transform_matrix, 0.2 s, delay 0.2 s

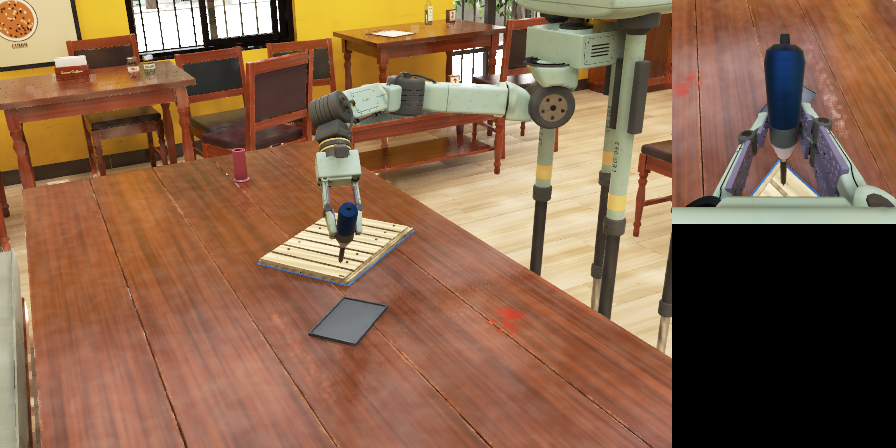R 899 236 158, 19 62 -76, 96 -27 2, 37. Base. Camera 1398 1373 690, -36 -85 -39, -91 41 -5
matrix: 0.197 0.962 0.190 0.899 0.734 -0.273 0.622 0.236 0.650 0.016 -0.759 0.158; gripper: 0.037
base: 0.000 0.000 0.000

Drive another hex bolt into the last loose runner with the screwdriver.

matrix: 0.298 0.812 0.503 0.912 0.436 -0.584 0.685 0.190 0.849 0.015 -0.528 0.177; gripper: 0.020
